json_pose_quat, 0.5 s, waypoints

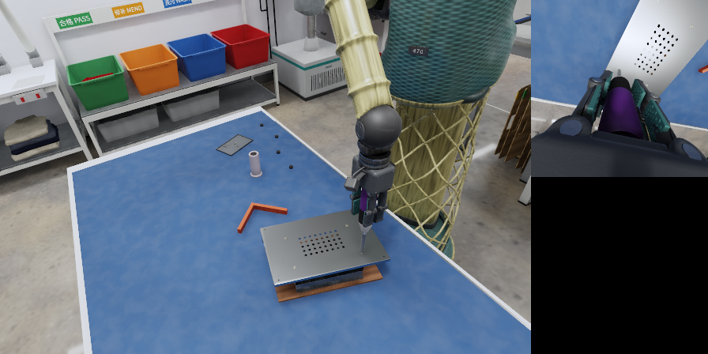R 742 104 242, 1 0 -100, -47 -88 0, 34. Base. Camera 1325 321 831, -58 -53 -61, -62 78 -9
{"arm": {"position": [0.742, 0.104, 0.242], "rotation": [0.000, 0.970, -0.243, 0.004], "gripper": 0.034}, "base": [0.000, 0.000, 0.000]}

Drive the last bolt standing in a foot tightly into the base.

{"arm": {"position": [0.742, 0.102, 0.242], "rotation": [0.001, 0.970, -0.243, 0.000], "gripper": 0.025}}
